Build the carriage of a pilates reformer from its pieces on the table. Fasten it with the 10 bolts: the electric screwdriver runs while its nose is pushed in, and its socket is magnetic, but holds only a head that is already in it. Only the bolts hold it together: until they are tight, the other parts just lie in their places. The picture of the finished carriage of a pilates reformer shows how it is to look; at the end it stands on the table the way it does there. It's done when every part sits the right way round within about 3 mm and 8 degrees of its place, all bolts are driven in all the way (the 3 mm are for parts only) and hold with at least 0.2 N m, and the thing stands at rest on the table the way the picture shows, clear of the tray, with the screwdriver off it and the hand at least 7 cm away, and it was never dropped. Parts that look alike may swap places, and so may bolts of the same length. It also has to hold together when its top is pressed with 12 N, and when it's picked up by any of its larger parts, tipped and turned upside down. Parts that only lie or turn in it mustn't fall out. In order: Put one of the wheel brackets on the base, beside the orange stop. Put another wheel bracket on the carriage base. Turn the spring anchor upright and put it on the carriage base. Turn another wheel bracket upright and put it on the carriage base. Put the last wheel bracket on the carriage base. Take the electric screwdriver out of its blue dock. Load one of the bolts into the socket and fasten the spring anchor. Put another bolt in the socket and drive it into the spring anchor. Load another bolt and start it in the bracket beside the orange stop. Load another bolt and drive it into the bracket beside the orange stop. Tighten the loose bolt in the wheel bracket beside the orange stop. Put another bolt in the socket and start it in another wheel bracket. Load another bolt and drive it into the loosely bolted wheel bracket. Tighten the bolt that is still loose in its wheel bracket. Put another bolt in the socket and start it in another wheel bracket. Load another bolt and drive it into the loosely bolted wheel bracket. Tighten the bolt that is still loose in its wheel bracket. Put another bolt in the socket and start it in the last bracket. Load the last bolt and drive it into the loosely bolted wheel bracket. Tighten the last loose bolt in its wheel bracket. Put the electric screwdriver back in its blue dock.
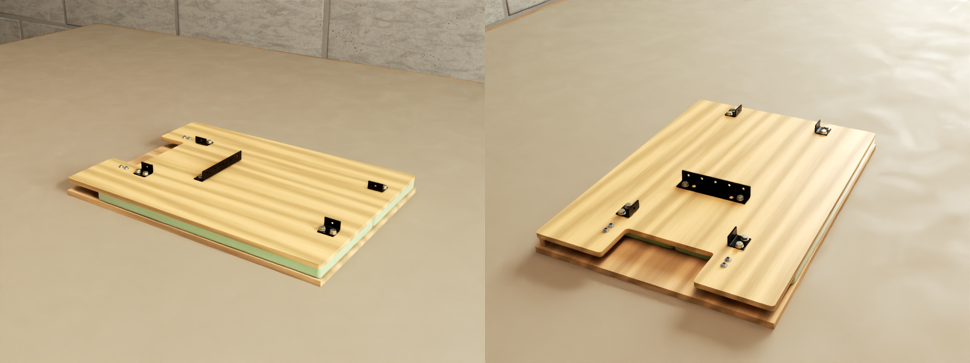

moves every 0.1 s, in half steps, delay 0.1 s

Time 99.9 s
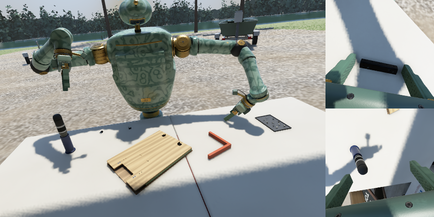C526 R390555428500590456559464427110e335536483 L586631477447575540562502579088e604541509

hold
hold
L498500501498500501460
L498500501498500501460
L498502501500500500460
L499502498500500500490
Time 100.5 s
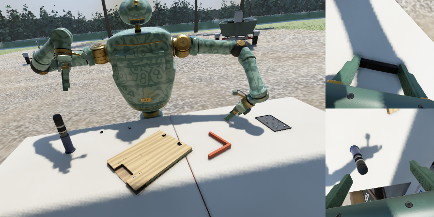C526 R390555428500590456559464427110e335536483 L586632477447575540562501579071e604541509

L499500498498500501490
L499500498500500500490
hold
hold
L498502501
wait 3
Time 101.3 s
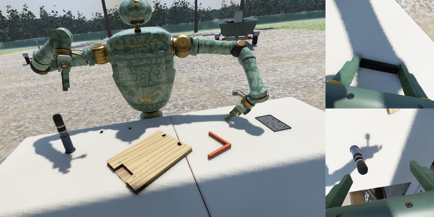C526 R390555428500590456559464427110e335536483 L586632477447575540562501579071e603541509

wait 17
L498498501
L498492501
L496484498497502499500
L490476495496506498500
L478470487493512492500
L465468477490520487500
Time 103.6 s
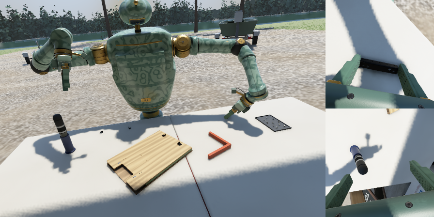C526 R390555428500590456559464427110e335536483 L584628476450577540564502577071e604539510

L450470464483530484500
L437472454479536480500
L431474448474538481500
L430476446474540483500
L427480446470540485500
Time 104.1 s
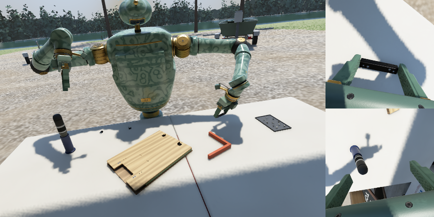C526 R390555428500590456559465427110e335536483 L569620465476590535585502553071e604539508

L426482444468540486500
L427484446468540489500
L427488446467540492500
L425494445466542495500
L423498446465542496500
